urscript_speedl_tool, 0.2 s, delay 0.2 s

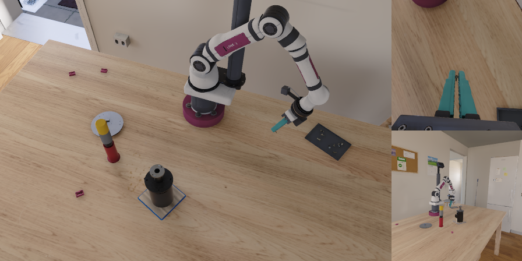R 291 1045 751, -37 92 13, 75 21 62, 6. Camera 1118, 0 82 58, 100 1 0

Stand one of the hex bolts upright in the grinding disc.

speedl(in_tool([0.125, -0.176, 0.090, 0.12, 0.42, 0.00]), a=5)
rq_move(254)
